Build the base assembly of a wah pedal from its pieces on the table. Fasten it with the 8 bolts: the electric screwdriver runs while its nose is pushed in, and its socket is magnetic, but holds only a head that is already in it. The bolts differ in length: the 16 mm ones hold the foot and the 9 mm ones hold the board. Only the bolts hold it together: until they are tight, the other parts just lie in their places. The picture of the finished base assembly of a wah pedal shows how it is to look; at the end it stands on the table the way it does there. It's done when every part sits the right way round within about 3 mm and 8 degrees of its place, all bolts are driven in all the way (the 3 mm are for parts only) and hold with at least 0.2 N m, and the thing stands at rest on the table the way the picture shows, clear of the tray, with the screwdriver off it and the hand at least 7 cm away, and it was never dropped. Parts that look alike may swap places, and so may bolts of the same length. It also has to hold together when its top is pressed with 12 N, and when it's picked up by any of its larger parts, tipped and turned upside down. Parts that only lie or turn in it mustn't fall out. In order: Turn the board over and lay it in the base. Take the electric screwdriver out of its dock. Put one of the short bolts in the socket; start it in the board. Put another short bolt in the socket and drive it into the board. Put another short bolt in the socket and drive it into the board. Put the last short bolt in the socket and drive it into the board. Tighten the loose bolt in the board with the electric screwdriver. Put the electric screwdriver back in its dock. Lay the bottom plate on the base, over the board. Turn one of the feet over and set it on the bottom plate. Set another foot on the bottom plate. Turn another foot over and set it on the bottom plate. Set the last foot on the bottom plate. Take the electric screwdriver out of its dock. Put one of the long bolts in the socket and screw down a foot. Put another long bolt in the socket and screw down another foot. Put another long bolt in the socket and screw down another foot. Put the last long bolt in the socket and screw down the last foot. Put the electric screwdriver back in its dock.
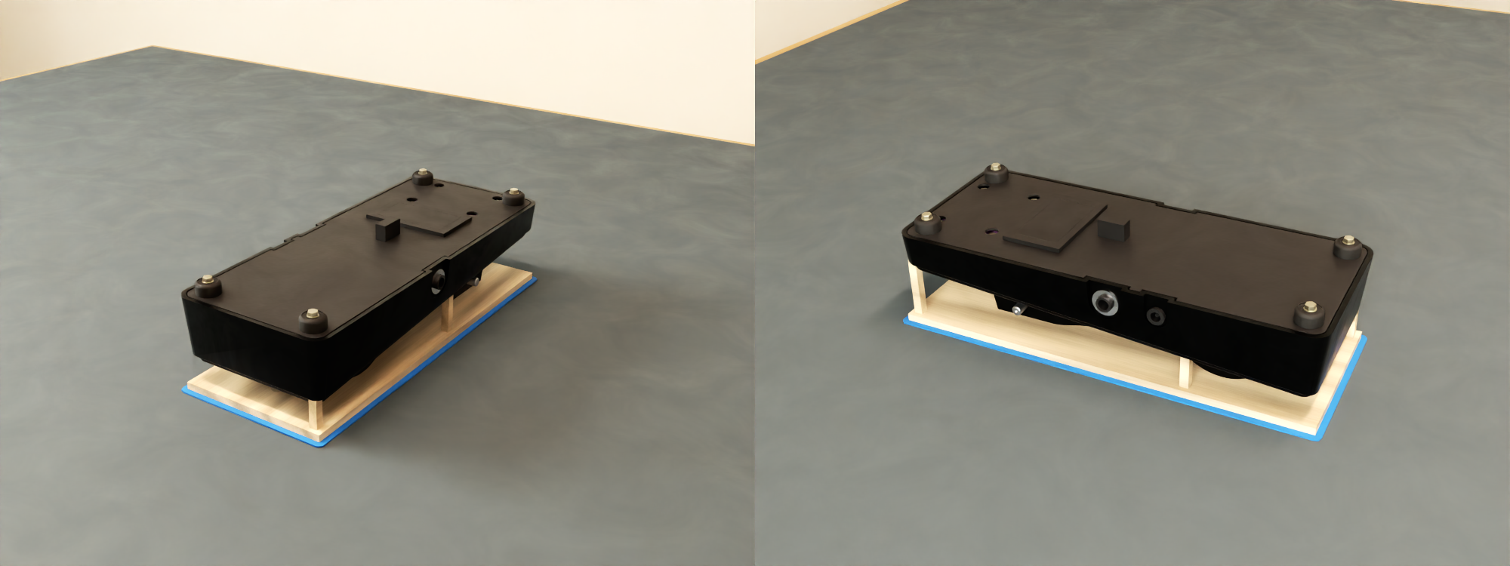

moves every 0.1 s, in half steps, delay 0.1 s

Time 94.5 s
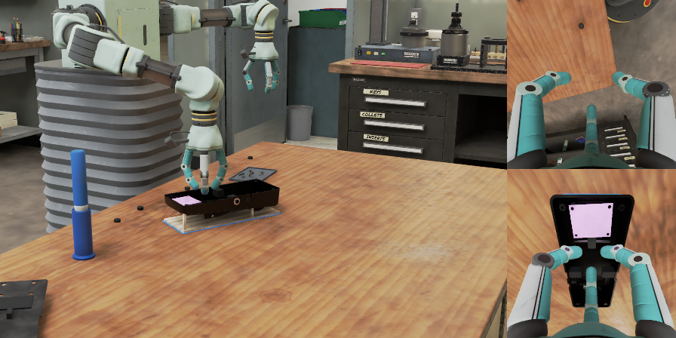C515 R471619669500600500496500600034t500475647i522512647m478513646e405539681 L510587847500600500404500526069t500543647i537478646m463479647e496533916

Rt500499500i500501500
hold
hold
Rt500499500
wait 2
R498502502
R498506502
R498510502
R498510502
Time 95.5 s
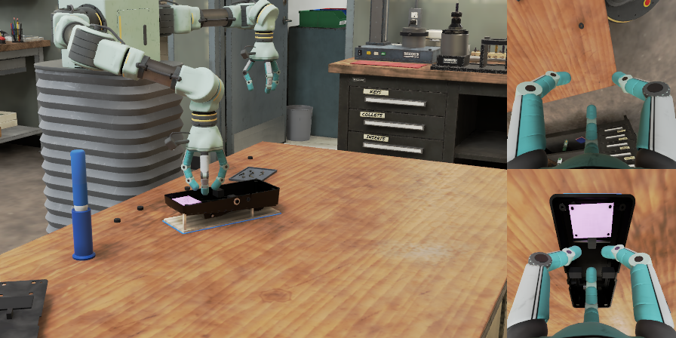C515 R471620670500600500495500600036t500474646i522513647m478513646e405540681 L510587847500600500404500526069t500543647i537478646m463479647e496533916

R498510502
R498510502
R498510500
R498510500
R498510500
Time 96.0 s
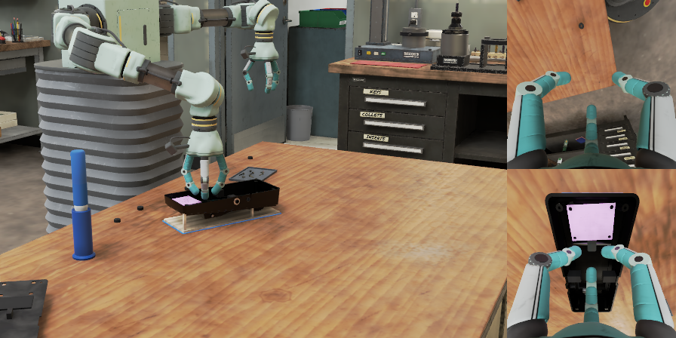C515 R471623669500600500495500600036t500474646i522513647m478513646e405541681 L510587847500600500404500526069t500543647i537478646m463479647e496533916

R498510500
hold
hold
R498498502
hold
